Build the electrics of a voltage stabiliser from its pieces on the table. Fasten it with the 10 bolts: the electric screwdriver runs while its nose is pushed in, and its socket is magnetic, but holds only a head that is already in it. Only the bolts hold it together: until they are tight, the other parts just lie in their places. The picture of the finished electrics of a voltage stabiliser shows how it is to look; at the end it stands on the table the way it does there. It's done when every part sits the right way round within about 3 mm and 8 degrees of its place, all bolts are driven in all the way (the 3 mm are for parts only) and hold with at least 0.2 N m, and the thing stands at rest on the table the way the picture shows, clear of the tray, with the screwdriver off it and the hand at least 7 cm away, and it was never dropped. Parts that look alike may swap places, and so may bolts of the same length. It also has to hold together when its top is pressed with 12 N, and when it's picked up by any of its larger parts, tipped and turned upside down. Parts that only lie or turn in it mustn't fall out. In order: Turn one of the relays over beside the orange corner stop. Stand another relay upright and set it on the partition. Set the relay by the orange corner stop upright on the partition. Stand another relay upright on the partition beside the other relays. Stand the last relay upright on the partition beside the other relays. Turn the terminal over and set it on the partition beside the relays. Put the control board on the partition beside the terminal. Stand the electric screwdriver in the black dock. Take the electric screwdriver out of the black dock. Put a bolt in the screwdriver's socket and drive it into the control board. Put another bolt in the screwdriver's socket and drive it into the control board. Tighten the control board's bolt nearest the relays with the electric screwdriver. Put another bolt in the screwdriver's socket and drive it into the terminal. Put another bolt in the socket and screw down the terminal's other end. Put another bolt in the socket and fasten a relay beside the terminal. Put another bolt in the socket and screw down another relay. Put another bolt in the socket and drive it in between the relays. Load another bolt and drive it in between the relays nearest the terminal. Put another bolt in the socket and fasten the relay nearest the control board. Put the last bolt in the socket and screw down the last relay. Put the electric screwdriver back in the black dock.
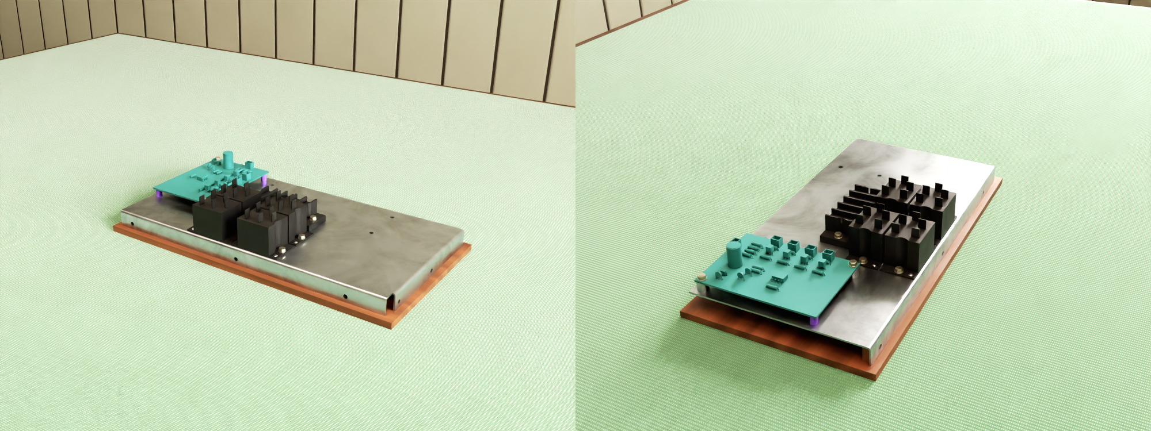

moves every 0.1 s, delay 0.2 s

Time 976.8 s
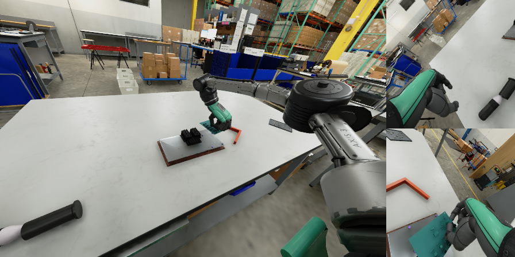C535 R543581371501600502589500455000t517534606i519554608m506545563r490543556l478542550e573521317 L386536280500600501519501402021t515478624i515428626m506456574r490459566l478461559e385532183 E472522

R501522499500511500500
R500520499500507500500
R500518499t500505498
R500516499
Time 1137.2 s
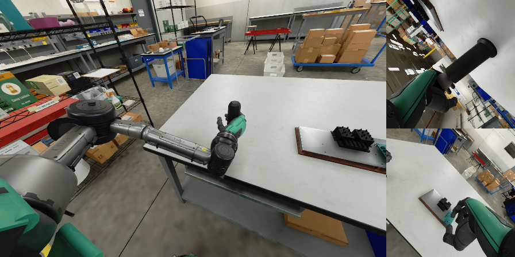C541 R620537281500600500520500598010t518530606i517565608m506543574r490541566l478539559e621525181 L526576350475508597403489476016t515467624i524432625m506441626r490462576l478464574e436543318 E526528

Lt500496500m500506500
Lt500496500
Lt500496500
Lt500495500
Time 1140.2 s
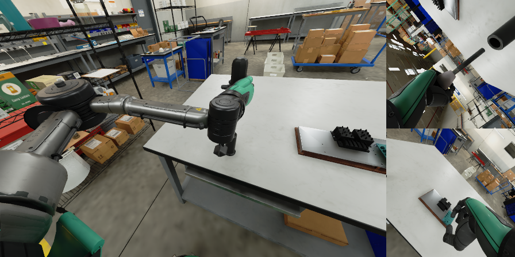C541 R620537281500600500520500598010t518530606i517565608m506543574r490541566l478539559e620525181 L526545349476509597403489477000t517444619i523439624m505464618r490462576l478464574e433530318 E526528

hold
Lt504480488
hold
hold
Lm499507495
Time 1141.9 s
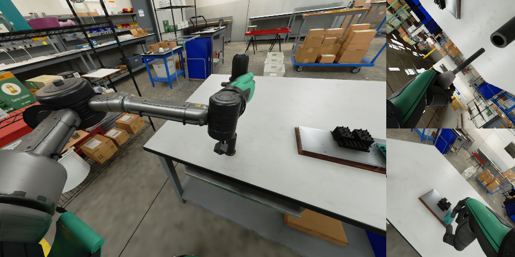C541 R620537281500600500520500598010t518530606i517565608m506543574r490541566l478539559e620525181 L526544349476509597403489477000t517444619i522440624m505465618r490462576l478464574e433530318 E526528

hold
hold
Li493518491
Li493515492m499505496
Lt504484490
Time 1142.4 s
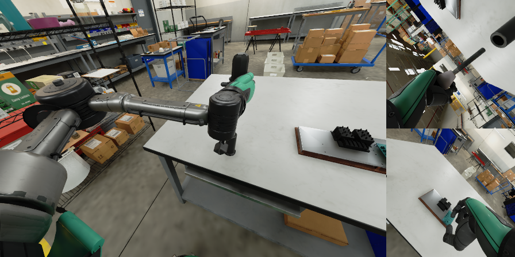C541 R620537281500600500520500598010t518530606i517565608m506543574r490541566l478539559e620525181 L526544349476509597403489477000t518442618i527446622m505466618r490462576l478464574e433530318 E526528

hold
Lt505485491m499504498 B500499500
B501495500
B502489500
Lm499504496 B503481500
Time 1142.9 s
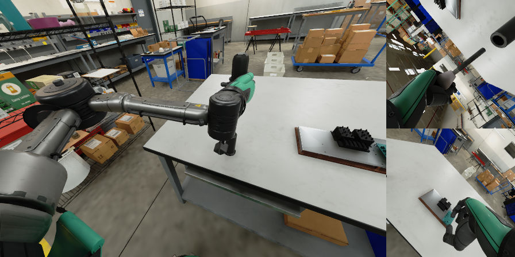C541 R620537281500600500520500598010t518530606i517565608m506543574r490541566l478539559e621525181 L526544349476509597403489477000t518440617i526448621m504467617r490462576l478464574e433530318 E526528

B504474500
Li494514493 B505467500
Lm500503498 B507460500
Lt507486492i496514494 B508453500
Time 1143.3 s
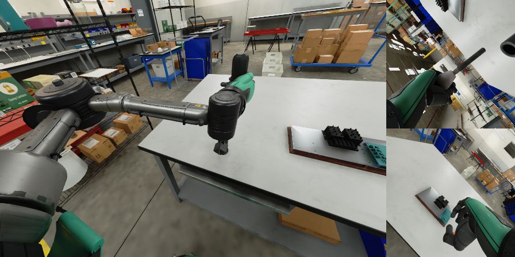C541 R620536281500600500520500598010t518530606i517565608m506543574r490541566l478539559e619525181 L526544349476509597403489477000t518440617i526448621m504467616r490462576l478464574e432530318 E526528

Lt508484490i500509497m499504498 B508448500
Lt509483490 B509443500
Lt510484490i500510495m499503498 B510439501
B511435501
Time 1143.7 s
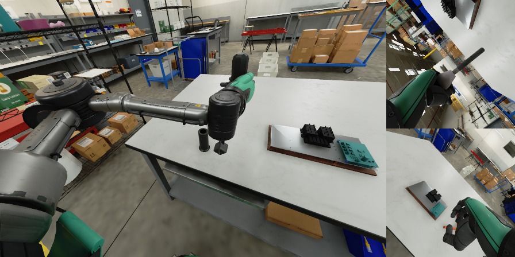C541 R620537281500600500520500598010t518530606i517565608m506543574r490541566l478539559e618525182 L526544349476509597403489477000t514440617i522447622m504469615r490462576l478464574e430530319 E526528

B511432500
B511429500
Lt508485491 B511428500
Li497510495 B512427500
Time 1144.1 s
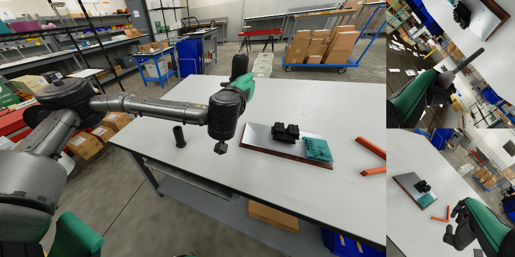C541 R620537281500600500520500598010t518530606i517565608m506543574r490541566l478539559e617525182 L526544349476509597403489477000t516439617i523448621m504468616r490462576l478464574e430530319 E526528

B512427500
Li497511495 B512428500
B511430500
Lt509485491 B511432500
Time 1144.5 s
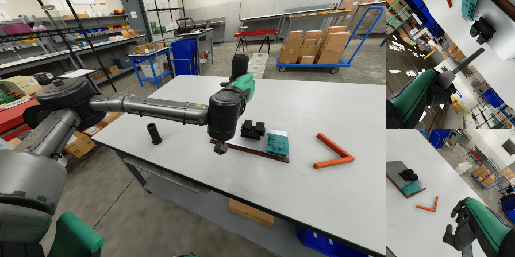C541 R620537281500600500520500598010t518530606i517565608m506543574r490541566l478539559e620525181 L526544349476509597403489477000t516440617i523448621m504468616r490462576l478464574e433530318 E526528

Li497511494 B510435500
Lm499503498 B510439500
Lt509486491i497512494 B509444501
B509449501
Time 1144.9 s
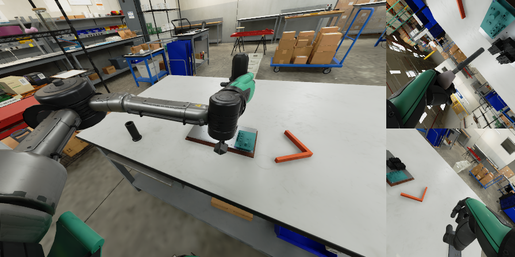C541 R620537281499600500520500598010t518530606i517565608m506543574r490541566l478539559e617525182 L526544349476509597403489477000t516440617i523448621m504468616r490462576l478464574e430530319 E526528

B507455500
Lt509486491 B506461500
B505468500
Li497512494 B504475500
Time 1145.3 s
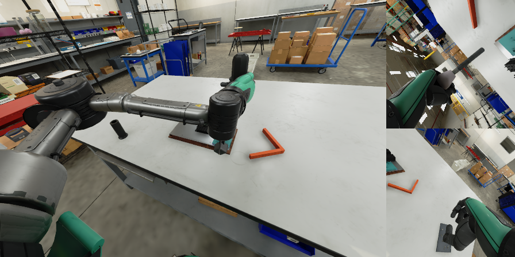C541 R620537281499600500520500598010t518530606i517565608m506543574r490541566l478539559e620525181 L526544349476509597403489477000t516439617i523448621m504468616r490462576l478464574e433530318 E526528

B503482500
Li496512493m500503498 B502489500
Lt509487492i495512493
Lt509487492
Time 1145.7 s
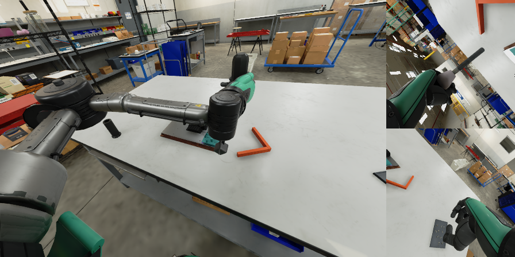C540 R620537281499600500520500598010t518530606i517565608m506543574r490541566l478539559e620525181 L526544349475509597403489477000t517439617i525449621m504468616r490462576l478464574e433530318 E526528

Li498512494
Lt510485490i501507497m499504496
Lt511484490
Lt512485491i500509496m499502499
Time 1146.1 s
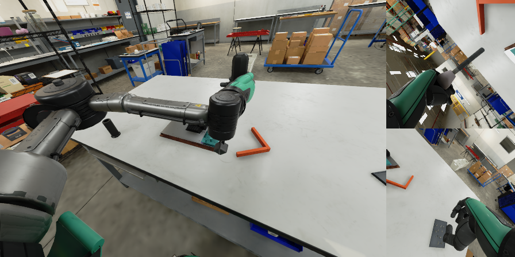C541 R620536281500600500520500598010t518530606i517565608m506543574r490541566l478539559e621525181 L526544349475509597403489477000t513439617i520449621m505469615r490462576l478464574e434530318 E526528

Lt510486491i498510495
hold
Lt509487492
Lt508487492
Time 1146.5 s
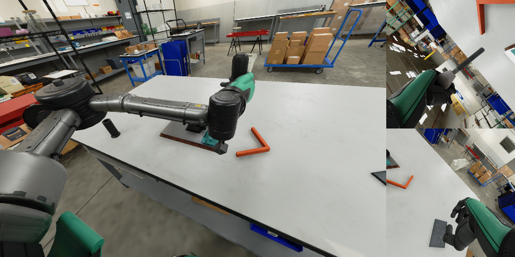C541 R620537281500600500520500598010t518530606i517565608m506543574r490541566l478539559e620525181 L526544349476509597403489477000t517439616i524449621m504468616r490462576l478464574e433530318 E526528

Li496510495
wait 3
Li497511495 E493501
Lm500502499 E471502
Lt510487492 E441503
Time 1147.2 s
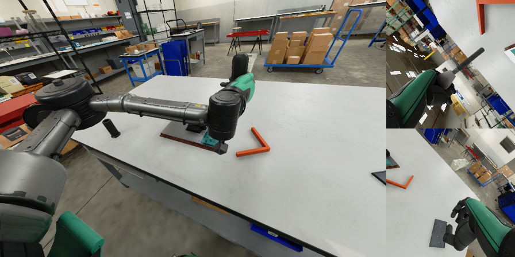C541 R620537281500600500520500598010t518530606i517565608m506543574r490541566l478539559e620525181 L526544349475509597403489477000t516439616i523449621m504468616r490462576l478464574e433530318 E526528

Li498511494 E417504
E413504
E433503
hold
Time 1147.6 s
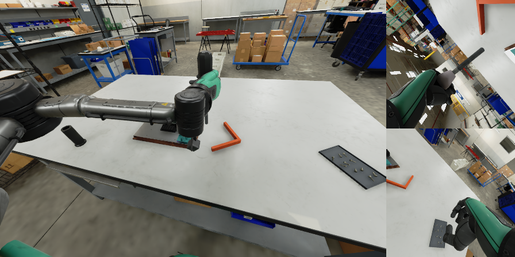C543 R605536306499600500497500600010t518530606i517565608m506543574r490541566l478539559e628524209 L498543351454509588411489455000t515439616i522449621m504469616r490462576l478464574e415529300 E512528

hold
Lm499501500
Li498512494
hold
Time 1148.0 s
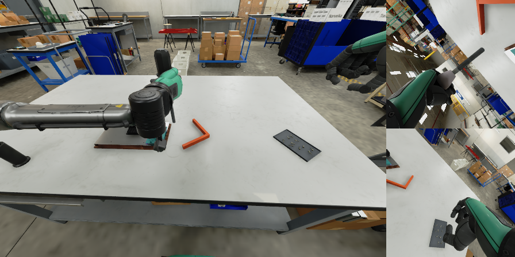C543 R590535323499600500480500598010t518530606i517565608m506543574r490541566l478539559e630524231 L476543349439509579421489440000t515439616i522449621m504469616r490462576l478464574e404529283 E502529

Lt511485491i500509496m500502498
Lt512484490i501507497
Li500508496m500501499
Lt510486491
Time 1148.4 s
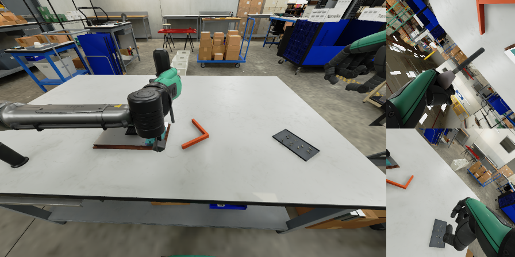C543 R590535323499600500479500598010t518530606i517565608m506543574r490541566l478539559e630524232 L476543349439509579421489440000t514439617i521450620m504469615r490462576l478464574e404529283 E502529

Li497509495
Li497510495
Lm499501500
hold
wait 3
